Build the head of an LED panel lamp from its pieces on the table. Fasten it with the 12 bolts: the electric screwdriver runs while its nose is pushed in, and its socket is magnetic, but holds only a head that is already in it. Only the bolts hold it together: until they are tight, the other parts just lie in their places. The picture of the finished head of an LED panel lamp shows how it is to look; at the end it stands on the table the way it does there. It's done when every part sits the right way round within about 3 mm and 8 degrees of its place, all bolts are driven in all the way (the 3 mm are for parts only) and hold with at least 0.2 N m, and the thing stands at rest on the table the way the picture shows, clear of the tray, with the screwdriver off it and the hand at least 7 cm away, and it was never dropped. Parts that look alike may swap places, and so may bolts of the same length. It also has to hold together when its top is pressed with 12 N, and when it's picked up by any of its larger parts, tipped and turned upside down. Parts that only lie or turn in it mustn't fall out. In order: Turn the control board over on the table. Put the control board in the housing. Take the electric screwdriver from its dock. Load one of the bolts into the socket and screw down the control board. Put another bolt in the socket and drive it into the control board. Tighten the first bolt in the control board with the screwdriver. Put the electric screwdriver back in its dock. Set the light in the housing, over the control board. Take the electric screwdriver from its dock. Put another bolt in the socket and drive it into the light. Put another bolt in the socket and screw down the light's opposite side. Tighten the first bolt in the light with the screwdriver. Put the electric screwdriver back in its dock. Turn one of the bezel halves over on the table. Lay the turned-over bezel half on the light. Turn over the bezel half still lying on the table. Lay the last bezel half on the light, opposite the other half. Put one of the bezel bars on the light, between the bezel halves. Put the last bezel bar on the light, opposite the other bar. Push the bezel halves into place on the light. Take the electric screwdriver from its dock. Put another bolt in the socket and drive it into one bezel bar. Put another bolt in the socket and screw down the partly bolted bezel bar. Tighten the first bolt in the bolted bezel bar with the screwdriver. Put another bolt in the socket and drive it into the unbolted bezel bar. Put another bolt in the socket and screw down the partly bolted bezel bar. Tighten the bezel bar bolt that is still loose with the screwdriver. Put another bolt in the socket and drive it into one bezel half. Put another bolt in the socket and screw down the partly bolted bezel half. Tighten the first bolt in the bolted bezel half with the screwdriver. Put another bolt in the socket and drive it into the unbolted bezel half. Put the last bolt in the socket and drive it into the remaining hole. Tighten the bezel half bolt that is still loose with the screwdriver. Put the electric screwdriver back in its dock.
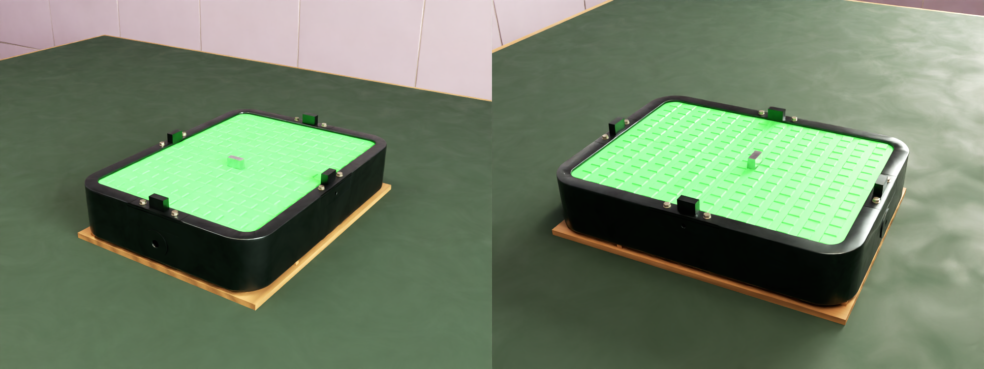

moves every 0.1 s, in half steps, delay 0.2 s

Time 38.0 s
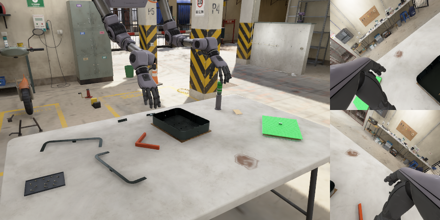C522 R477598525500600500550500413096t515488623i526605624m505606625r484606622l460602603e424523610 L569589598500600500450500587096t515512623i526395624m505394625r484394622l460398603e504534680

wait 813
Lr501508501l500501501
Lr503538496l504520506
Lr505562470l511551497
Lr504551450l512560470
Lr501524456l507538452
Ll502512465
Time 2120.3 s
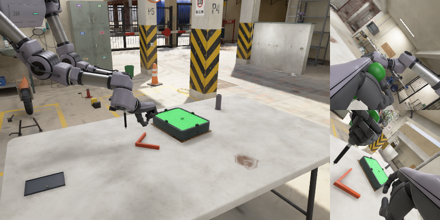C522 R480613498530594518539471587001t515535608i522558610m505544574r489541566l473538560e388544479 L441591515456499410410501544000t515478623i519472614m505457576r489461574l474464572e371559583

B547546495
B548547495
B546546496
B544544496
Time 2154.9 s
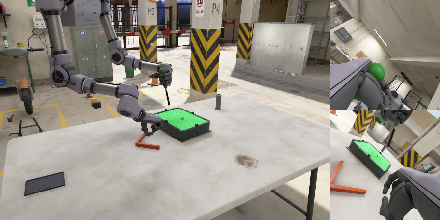C522 R475633501516599506571484568000t515537608i522556610m505544574r489541566l473538560e381561503 L480570554434487426428542556000t515479623i519472614m505457576r489461574l474464572e422558621

R424534451498514508500i500498499m500500497r500500498l500500498 L485458504485510486500
R420534450498516510500t500500501i500499500m500500501r500499500l500500501 L485458504483510486500i499515487
R419532452498516510500t500500501m500500501l500500501 L485458504483510486500
R413532450498514508500 L484456506483510486500i499514487
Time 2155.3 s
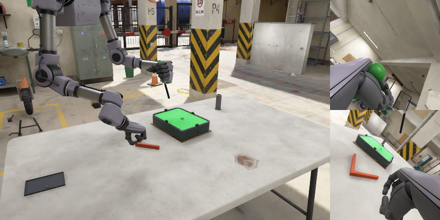C522 R458641491511599503579490560000t516538608i522554609m505544573r489540565l473537559e368559497 L475561556428484432436554555000t515478623i519472614m505457576r489461574l474464572e422558620

R415532451498514508500r500500501 L484456506484510488500
R417532451498514508500 L484456506484510488500
R422532456498514508500 L484460506485510486500i499515487
R435526462498512508500 L486464505486508488500
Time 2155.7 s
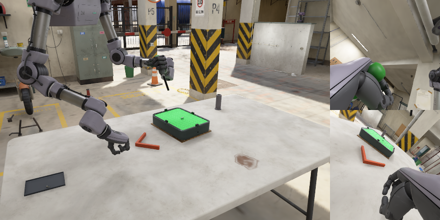C522 R440648481505600501586495551000t516538609i522554610m505544574r489540566l473538560e356555490 L472552558422483440446566552000t515479623i519472614m505457576r489461574l474464572e422558619

R446520466499510506500 L489468503488506491500
R471512483 L493482502493504494500
hold
hold
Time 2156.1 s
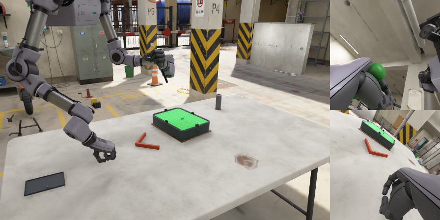C522 R428652474501600500589499545000t516538609i522554610m505544574r489540566l473538560e351552486 L469546559418484445453574548000t515478623i519472614m505457576r489461574l474464572e422558618

hold
hold
R500500500 L500498500499500498500
hold
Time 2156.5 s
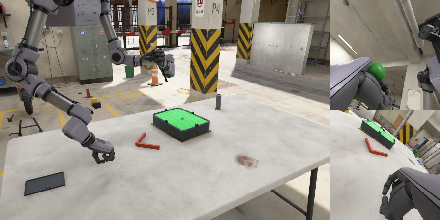C522 R428652474501600500589499545000t516538609i522554610m505544574r489540566l473538560e351552486 L469546559418483445453574548000t515478623i519472614m505457576r489461574l474464572e423558618

hold
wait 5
B499497496
Li499514487 B494488484
B487475466
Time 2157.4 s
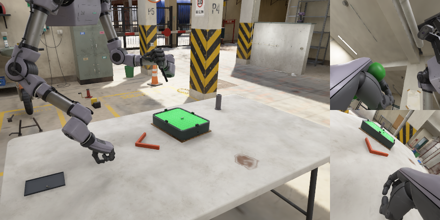C522 R428652474501600500589499545000t516538609i522554610m505544574r489540566l473538560e351552486 L469546558418483445453574548000t515478623i519472614m505457576r489461574l474464572e423558617

B481463450
Li499515487 B477456440
B476454438
B478457442
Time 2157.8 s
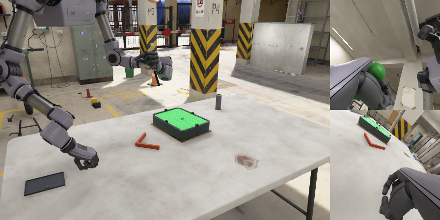C522 R405652456501600500595499533000t516538609i522554610m505544574r489540566l473538560e330552478 L457546534411483457460574554000t515478623i519472614m505457576r489461574l474464572e419558599

B483467455
B489479470
hold
hold
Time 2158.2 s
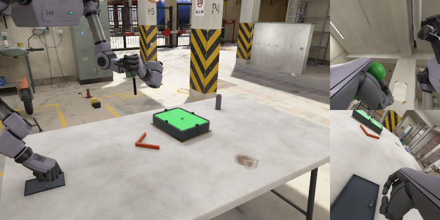C522 R378652440501600500598499519000t516538609i522554610m505544574r489540566l473538560e307552473 L440546510406483470468574558000t515478623i519472614m505457576r489461574l474464572e412558580

hold
hold
L499500498
hold
